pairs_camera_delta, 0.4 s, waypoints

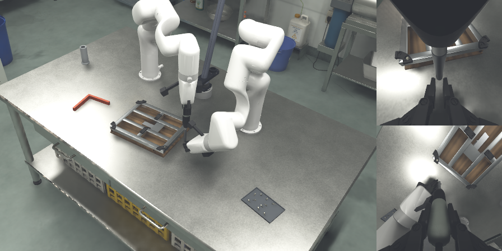R -6 -75 1566, -4 75 66, -11 -66 74, 31. L 5 86 1682, -58 10 81, 70 -45 56, 14. Camera 1989, 3 -75 -66

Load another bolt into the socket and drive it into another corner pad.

R: position x=+0 y=-19 z=-17 rotation rx=-0.1 ry=+0.0 rz=+0.0 grip=-31 | L: position x=+36 y=+18 z=-29 rotation rx=+0.0 ry=-0.1 rz=+0.0
